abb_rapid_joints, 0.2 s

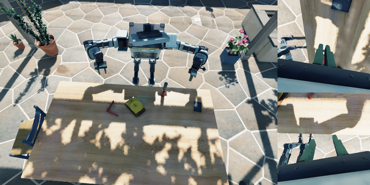R joints 126 76 -72 115 -83 106 -154, 439 -403 1037, 13 1 -99, 24 -97 3, 47. L joints 79 81 -26 114 89 -100 -72, 446 448 1009, 25 -5 -97, 94 -21 26, 6. Torso joints 374. Base. Camera 1304 -4 2187, -50 -3 -86, -6 100 0
T_ROB_R: MoveAbsJ [126.0,76.1,-72.2,114.8,-83.3,105.5,-154.5], vmax, fine, tool0;
T_ROB_R: g_MoveTo 46.8;
T_ROB_L: MoveAbsJ [79.2,80.6,-26.3,114.2,89.4,-100.1,-72.4], vmax, fine, tool0;
T_ROB_L: g_MoveTo 6.2;
Set_torso [374.4];
Set_base [0.0,0.0,0.0];

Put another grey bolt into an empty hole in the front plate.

T_ROB_R: MoveAbsJ [125.5,76.3,-72.5,114.9,-83.6,105.0,-154.6], vmax, fine, tool0;
T_ROB_L: MoveAbsJ [84.1,74.9,-25.7,117.7,87.6,-103.7,-71.8], vmax, fine, tool0;
T_ROB_L: g_MoveTo 0.2;
Set_torso [377.7];
